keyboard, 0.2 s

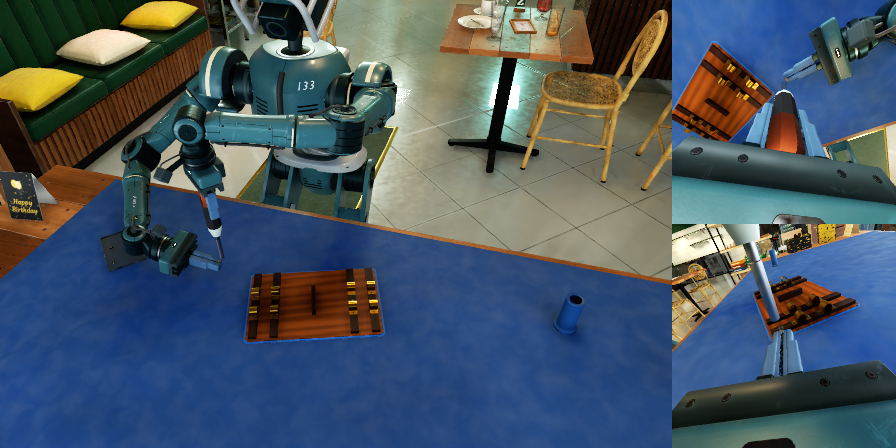R -318 842 857, 95 21 -22, -23 2 -97, 2. L -298 671 858, 0 100 -1, -55 0 84, 30. Base. Camera 1663, -2 64 76, 100 3 0

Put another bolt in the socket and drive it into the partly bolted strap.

R> x1 L> x30
